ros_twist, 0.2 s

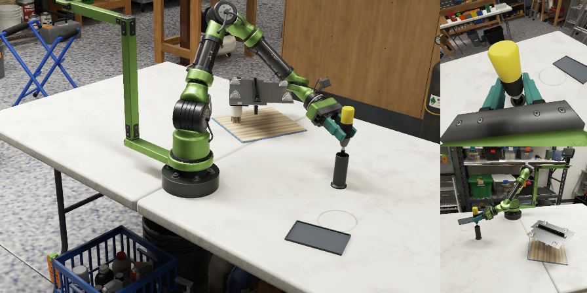R 298 -329 931, -15 -90 -41, -99 17 1, 37. Camera -1131 -1054 1618, 69 58 -43, 65 -76 3

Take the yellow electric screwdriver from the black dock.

twist: {linear: {x: 0.001, y: 0.001, z: 0.165}, angular: {x: 0.00, y: 0.00, z: 0.00}}
gripper: {position: 0.027}
